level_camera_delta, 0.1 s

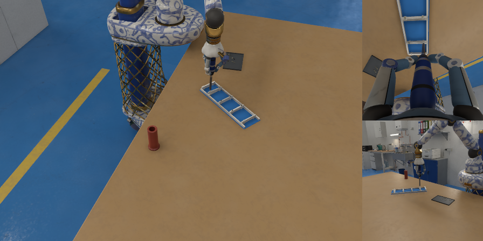R 124 911 1230, 0 100 3, -100 0 -4, 20, tips 0 -18 145, 18 10 145, -12 8 145. Base. Camera 1056, -1 71 71, 100 1 0

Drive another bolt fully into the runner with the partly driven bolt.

R502503498500500500498t499529481i467479475m532481471 B500500500
